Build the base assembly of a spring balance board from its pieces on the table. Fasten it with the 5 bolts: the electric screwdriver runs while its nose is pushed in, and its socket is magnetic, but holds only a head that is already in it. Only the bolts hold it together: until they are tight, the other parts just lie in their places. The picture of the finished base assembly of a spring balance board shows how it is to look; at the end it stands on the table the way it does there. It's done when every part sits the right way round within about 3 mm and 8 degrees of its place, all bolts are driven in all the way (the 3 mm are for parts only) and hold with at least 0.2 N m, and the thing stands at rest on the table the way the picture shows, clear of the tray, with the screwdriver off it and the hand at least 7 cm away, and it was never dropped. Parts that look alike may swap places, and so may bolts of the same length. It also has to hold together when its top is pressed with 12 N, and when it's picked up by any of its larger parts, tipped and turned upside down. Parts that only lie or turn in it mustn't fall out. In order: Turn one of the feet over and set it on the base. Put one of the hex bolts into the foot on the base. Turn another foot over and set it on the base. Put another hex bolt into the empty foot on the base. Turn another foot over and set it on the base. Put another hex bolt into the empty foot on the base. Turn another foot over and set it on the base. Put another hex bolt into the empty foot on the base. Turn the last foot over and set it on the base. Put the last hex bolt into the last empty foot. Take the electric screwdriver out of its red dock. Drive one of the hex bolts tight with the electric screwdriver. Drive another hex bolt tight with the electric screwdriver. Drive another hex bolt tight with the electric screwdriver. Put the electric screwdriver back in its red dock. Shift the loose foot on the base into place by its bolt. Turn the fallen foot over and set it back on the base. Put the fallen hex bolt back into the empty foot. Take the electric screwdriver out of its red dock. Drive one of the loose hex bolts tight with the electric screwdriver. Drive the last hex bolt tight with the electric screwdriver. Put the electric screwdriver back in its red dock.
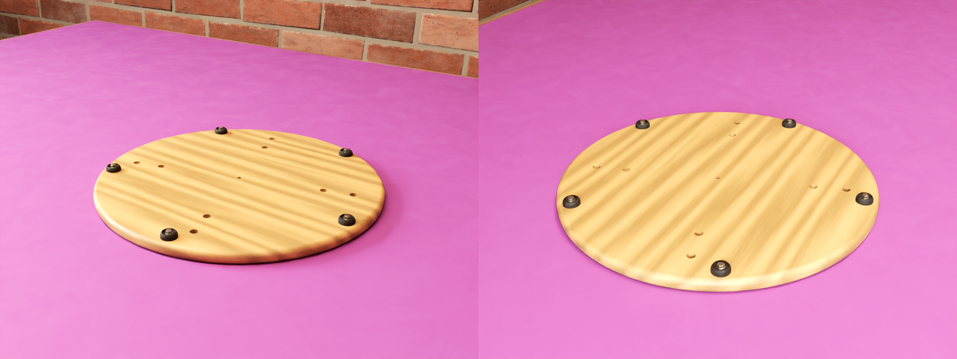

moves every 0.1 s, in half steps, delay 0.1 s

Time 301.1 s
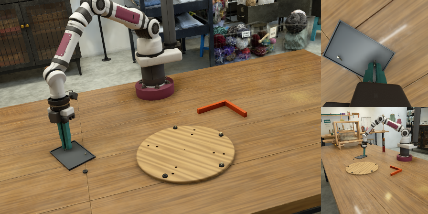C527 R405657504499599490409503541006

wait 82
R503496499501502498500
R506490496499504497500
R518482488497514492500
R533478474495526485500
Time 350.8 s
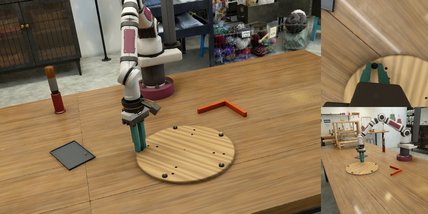C527 R469655488501600498562501578015

hold
hold
hold
hold
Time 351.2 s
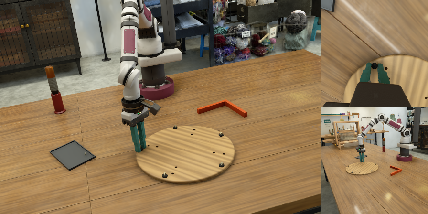C527 R469655488501600498562501578015

hold
hold
hold
hold
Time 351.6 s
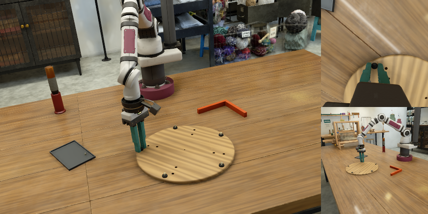C527 R469655488501600498562501578015

hold
hold
hold
hold
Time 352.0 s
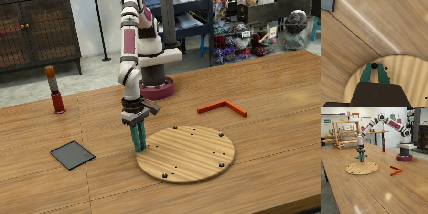C527 R469655488501600498562501578015

hold
hold
hold
hold
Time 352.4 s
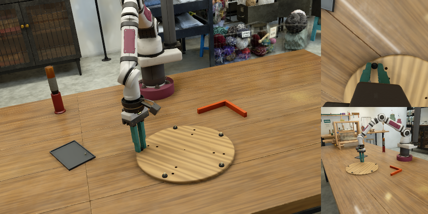C527 R469655488501600498562501578015

hold
hold
hold
hold
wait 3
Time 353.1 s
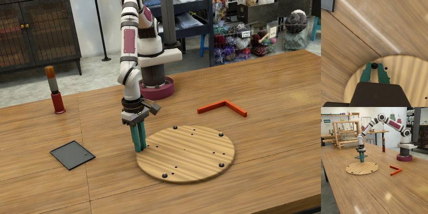C527 R469655488501600498562501578015

hold
hold
hold
hold
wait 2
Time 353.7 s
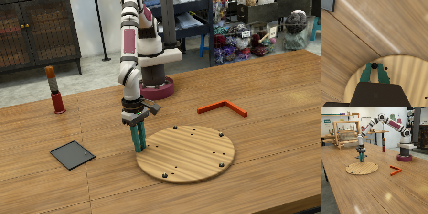C527 R469655488501600498562501578015

hold
hold
hold
hold
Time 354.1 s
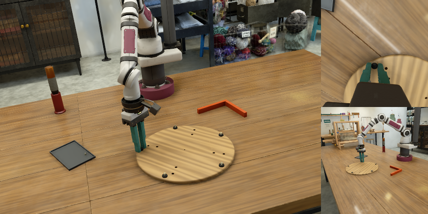C527 R469655488501600498562501578015

hold
hold
hold
hold
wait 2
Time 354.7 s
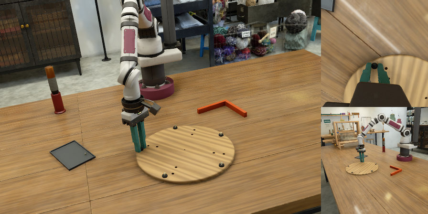C527 R469655488501600498562501578015

hold
hold
hold
hold
hold
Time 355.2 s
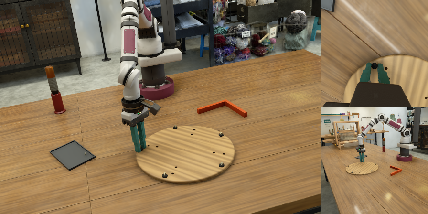C527 R469655488501600498562501578015

hold
hold
hold
hold
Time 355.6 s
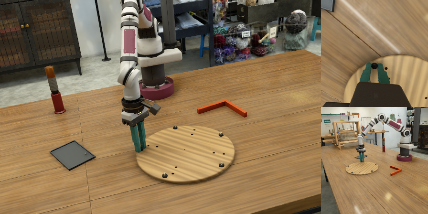C527 R469655488501600498562501578015

hold
hold
hold
hold
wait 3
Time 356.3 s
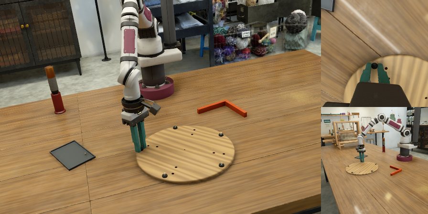C527 R469655488501600498562501578015

hold
hold
hold
hold
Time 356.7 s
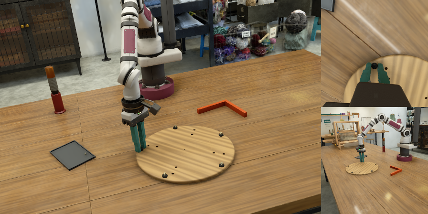C527 R469655488501600498562501578015

R500500500500500500509
hold
hold
hold
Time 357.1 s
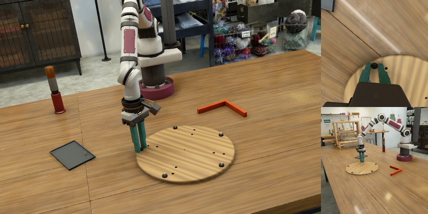C527 R469655488501600498562501578024

R500498500
R500492500
R497484501500502500496
R483476500502512501500
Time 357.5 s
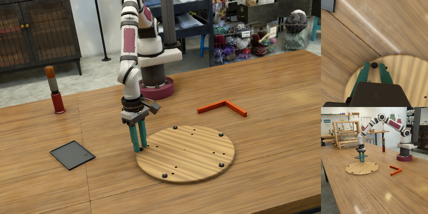C527 R469653488501600498562501578024

R463474501504524501500
R437484503506542500500
R416496506508556501500
R412502507510566502500
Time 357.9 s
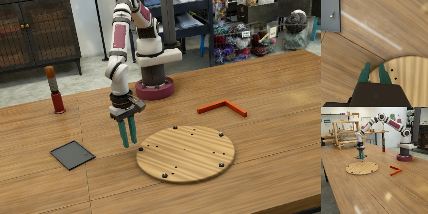C527 R458649488501600501579499562020

R412500505509570504500
R413498503509570505500
R416498502507570505500
R420502501504564506500
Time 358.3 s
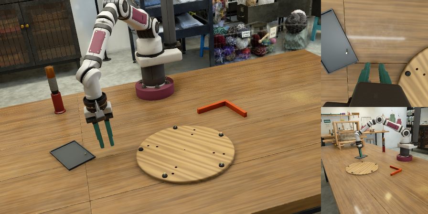C527 R439649489502600508599497515020

R426506502502556505500
R438512504500542504500
R451516505500530504500
R469516503499518504500
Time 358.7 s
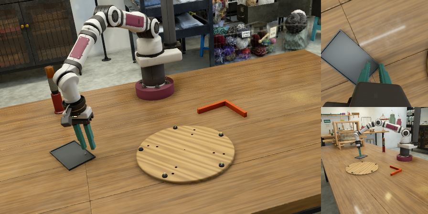C527 R424651490503600509597500475020

R485514501499508502500
R494510500
R498504499
R500500500499500502500
